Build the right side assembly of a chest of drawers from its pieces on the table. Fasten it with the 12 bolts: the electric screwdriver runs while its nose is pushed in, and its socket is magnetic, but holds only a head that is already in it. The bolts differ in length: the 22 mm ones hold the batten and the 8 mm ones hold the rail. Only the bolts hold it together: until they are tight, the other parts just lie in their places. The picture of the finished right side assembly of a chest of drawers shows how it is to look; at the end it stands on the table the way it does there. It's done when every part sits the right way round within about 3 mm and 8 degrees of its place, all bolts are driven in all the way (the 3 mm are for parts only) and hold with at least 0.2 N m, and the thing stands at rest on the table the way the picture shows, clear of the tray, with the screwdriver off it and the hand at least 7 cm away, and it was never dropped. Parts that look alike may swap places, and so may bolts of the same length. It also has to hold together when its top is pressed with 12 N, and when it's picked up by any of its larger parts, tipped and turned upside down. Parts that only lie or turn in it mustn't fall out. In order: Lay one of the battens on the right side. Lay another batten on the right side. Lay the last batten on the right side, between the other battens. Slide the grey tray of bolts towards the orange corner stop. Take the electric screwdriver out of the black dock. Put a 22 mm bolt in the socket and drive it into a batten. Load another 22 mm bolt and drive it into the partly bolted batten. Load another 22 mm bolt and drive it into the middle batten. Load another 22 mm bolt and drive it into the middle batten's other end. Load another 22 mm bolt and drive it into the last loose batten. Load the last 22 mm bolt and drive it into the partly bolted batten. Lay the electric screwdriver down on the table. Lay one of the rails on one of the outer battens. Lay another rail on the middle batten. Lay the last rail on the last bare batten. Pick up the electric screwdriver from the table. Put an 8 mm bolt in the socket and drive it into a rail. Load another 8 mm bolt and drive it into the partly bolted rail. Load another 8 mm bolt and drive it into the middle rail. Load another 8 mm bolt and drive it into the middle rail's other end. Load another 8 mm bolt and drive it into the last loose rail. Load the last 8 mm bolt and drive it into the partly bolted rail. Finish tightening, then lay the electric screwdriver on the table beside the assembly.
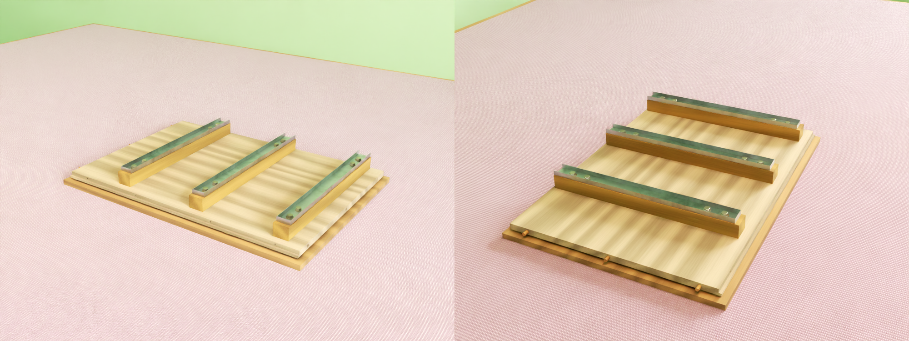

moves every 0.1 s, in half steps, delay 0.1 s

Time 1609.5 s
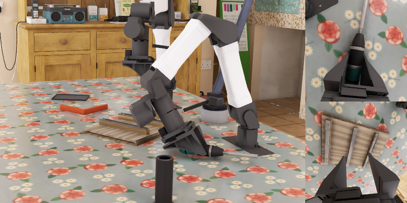C513 R499584664503598480487481403059 L540620589546587483466500406034

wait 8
L506496492
L504496491497504497500
L504498491
L501498492496502498500
L499502493497502501500
L498504495
L496506494499502502515
L496506494499502502504
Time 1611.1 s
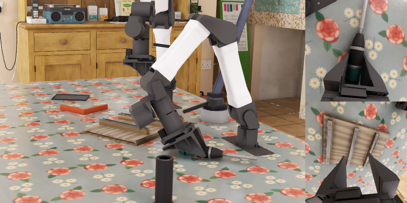C513 R500583665503598480487481403059 L539620589545588483466499406034

L496504494499502502503
hold
L498502495497502501509
hold
hold
